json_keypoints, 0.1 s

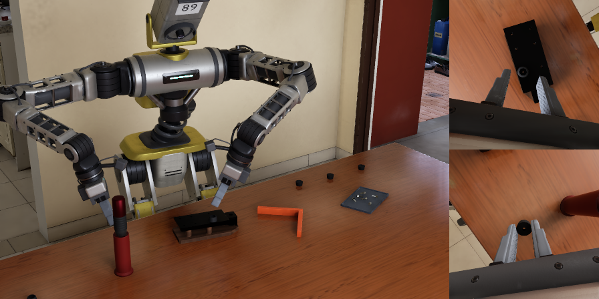R 412 -319 96, 14 29 -95, 98 -18 9, 22. L 458 -35 114, -18 -38 -91, -83 56 -7, 42. Base. Camera 1903 -668 916, -84 38 -39, 41 91 0
{"right": {"points": [395.2, -354.3, 209.3, 391.0, -315.1, 94.0, 432.4, -322.9, 97.6]}, "left": {"points": [479.8, 11.4, 222.7, 432.8, -17.2, 111.6, 484.1, -51.8, 116.2]}, "base": [0.0, 0.0, 0.000]}

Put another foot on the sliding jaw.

{"right": {"points": [394.3, -324.0, 222.9, 399.7, -269.0, 114.7, 437.3, -273.1, 121.2]}, "left": {"points": [494.1, 39.9, 216.1, 434.7, -14.5, 121.9, 490.5, -41.5, 122.7]}}
